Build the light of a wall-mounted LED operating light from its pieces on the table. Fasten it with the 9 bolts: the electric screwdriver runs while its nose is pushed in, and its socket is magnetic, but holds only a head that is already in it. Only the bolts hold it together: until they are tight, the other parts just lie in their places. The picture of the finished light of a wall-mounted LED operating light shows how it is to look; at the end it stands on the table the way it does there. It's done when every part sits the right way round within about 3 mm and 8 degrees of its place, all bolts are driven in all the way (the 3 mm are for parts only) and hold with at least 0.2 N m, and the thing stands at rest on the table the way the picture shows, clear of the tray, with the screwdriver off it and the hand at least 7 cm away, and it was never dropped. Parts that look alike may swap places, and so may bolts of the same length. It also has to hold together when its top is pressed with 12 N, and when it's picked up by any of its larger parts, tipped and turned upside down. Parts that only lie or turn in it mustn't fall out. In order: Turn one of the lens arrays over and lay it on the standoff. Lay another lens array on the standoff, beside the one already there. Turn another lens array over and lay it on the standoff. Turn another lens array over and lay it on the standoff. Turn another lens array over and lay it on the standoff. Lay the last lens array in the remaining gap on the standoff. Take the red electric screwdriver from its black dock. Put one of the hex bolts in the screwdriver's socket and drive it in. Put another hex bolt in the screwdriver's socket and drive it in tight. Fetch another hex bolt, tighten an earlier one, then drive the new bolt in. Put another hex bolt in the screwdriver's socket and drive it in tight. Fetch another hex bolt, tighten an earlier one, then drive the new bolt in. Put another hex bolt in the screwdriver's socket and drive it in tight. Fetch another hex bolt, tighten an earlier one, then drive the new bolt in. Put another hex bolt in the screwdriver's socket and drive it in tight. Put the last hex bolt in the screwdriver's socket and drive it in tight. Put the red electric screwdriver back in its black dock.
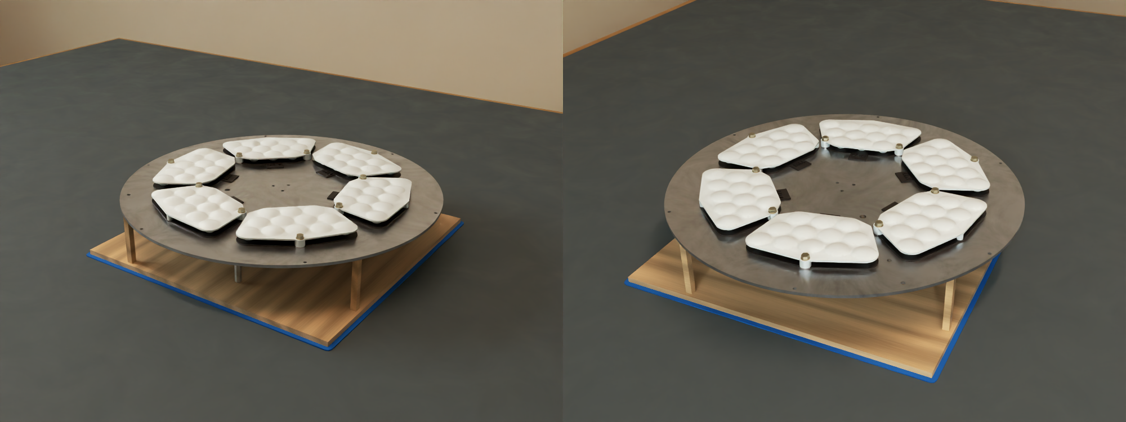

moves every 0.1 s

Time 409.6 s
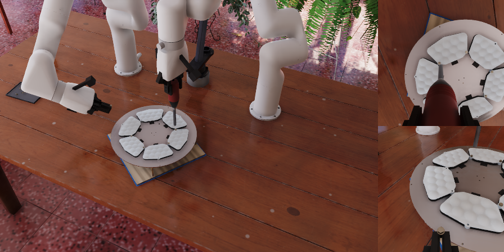C544 R424725501587550506507500400002e412623565 L486687485499600500433499425037e550629570

L490495471500518500500
L490497467500521500500e496480462
R500500500500500499500 L490500470500520501500
L492502479500515501500
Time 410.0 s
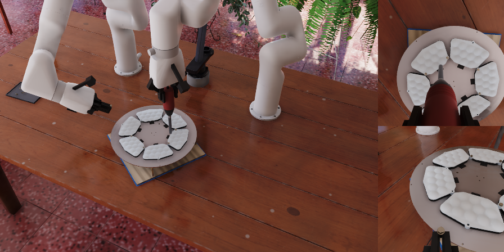C544 R424724501587550506507500400002e412623565 L482686473500600500416500445037e548622555

R500500500 L496504489500508500500
L498503495
L499501499
hold
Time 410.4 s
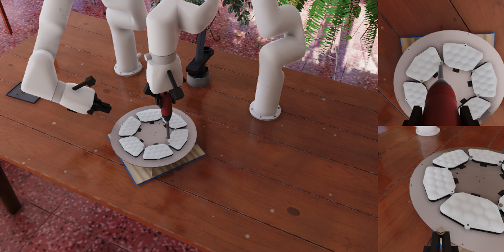C544 R424724501587549506507500400002e412623565 L481687469500600500411500454037e547621552

hold
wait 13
L500500500500501500500
L500504499500502500500
L500508499500502500500
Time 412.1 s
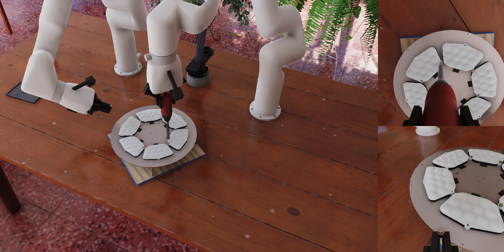C544 R424724501587549506507500400002e412623565 L481688469500600500411500455037e547621552

L500508499
L500506500
L500504500
L500503500
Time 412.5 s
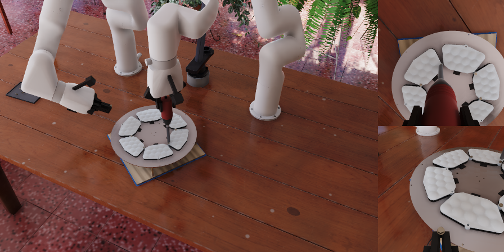C544 R424724501587549506507500400002e412623565 L481691468500600500410500456037e547621552

L500502500
L500501500
L500500500
L500500500
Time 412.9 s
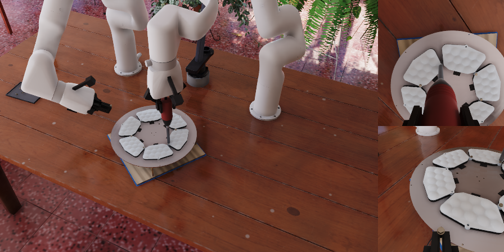C544 R424724501587549506507500400002e412623565 L481692468500600500410500456037e547621552

L500501500
L500501500
L499501500
hold
